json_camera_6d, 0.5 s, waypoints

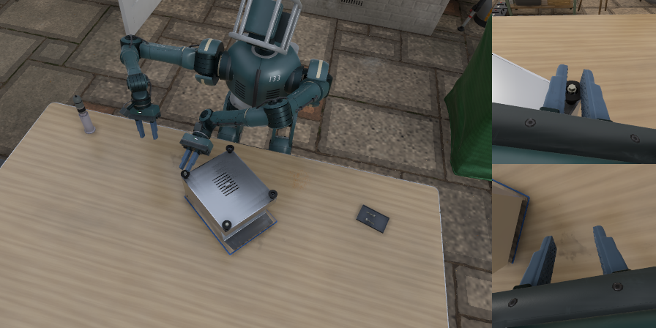R -369 -110 1441, 5 83 55, -95 -13 28, 46. L -220 11 1375, -39 87 -30, -89 -28 35, 17. Base. Camera 1332, 6 -58 -81
{"right": {"position": [-0.369, -0.110, 1.441], "rotation": [-0.307, 0.536, -0.787, -0.951, -0.130, 0.282], "gripper": 0.046}, "left": {"position": [-0.220, 0.011, 1.375], "rotation": [-0.221, -0.406, -0.887, -0.894, -0.279, 0.350], "gripper": 0.017}, "base": [0.000, 0.000, 0.000]}

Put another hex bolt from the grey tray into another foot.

{"right": {"position": [-0.369, -0.110, 1.441], "rotation": [-0.307, 0.536, -0.787, -0.951, -0.130, 0.282], "gripper": 0.046}, "left": {"position": [-0.140, -0.012, 1.326], "rotation": [0.069, -0.207, -0.976, -0.927, -0.375, 0.014], "gripper": 0.017}, "base": [0.000, 0.000, 0.000]}
